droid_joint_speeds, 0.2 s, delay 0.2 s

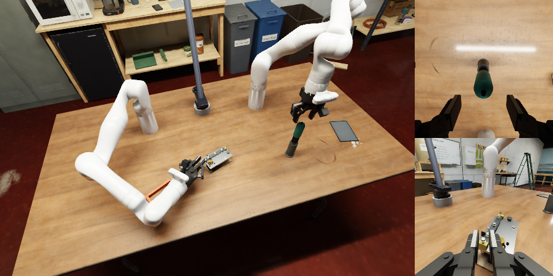R joints -29 99 -76 69 12 89 108, 437 -117 100, -68 72 -14, 72 69 3, 15. L joints -50 45 -90 96 45 86 137, 460 343 263, 0 0 -100, 0 -100 0, 65. Camera 1001 -186 923, -64 13 -76, 26 96 -5

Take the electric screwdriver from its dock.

[-0.01, -0.01, -0.08, -0.07, 0.02, 0.10, -0.06, 0.82, 0.00, 0.00, 0.00, 0.00, 0.00, 0.00, 0.00, 0.24]
